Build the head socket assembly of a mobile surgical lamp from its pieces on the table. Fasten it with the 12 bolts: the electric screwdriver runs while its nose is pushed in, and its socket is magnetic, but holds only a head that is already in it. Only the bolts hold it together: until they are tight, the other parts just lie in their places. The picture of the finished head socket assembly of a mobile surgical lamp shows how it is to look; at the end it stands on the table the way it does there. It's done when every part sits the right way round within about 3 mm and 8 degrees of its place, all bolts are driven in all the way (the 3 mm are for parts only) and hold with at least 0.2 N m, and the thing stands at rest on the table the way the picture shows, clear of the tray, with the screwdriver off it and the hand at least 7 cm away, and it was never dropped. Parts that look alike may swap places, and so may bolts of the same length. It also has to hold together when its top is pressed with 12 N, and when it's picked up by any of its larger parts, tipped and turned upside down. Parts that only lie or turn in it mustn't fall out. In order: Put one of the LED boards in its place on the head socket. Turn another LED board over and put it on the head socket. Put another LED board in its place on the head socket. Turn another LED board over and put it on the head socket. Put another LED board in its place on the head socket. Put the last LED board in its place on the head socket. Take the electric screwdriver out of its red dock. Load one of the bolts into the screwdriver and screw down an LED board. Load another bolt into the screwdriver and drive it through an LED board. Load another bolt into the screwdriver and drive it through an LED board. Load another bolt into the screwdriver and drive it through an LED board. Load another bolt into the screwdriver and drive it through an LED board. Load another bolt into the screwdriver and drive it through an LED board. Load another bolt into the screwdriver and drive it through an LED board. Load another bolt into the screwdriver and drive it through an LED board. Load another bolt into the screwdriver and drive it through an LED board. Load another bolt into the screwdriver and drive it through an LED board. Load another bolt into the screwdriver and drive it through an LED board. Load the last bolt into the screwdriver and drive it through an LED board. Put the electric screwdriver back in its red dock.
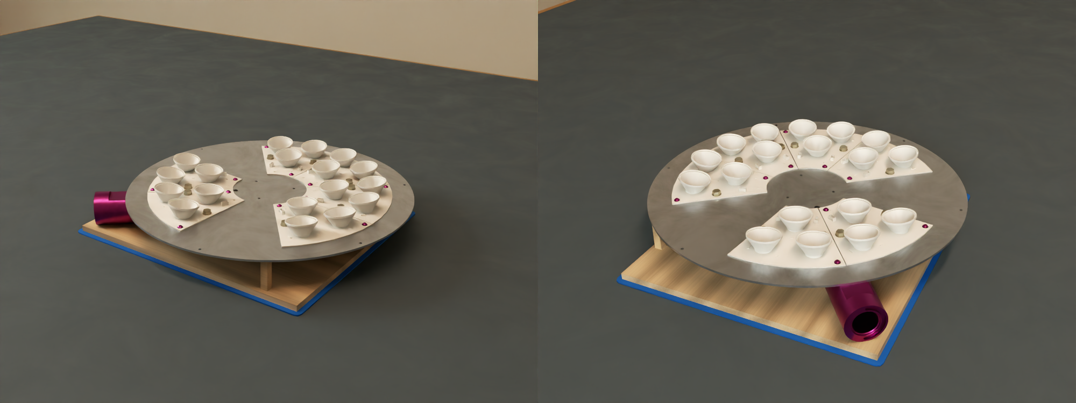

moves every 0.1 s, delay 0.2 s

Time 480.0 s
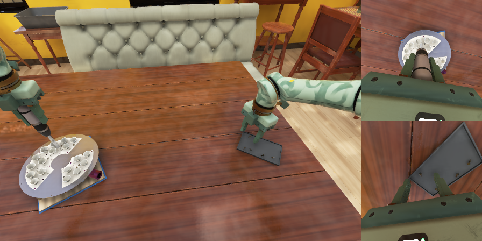C546 R565631357495600498546501411056e602548302 L393597342496600501599504513032e382542269 E492546

hold
hold
hold
L500504500
hold
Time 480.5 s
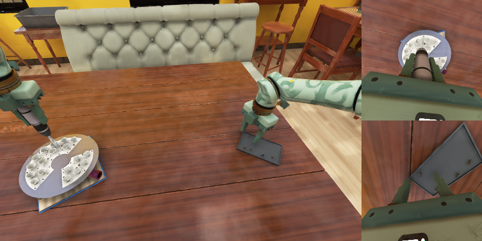C546 R565631357495600498546501411056e602548302 L393597342496600501599503513032e382542269 E492546

hold
L500503499
hold
hold
hold
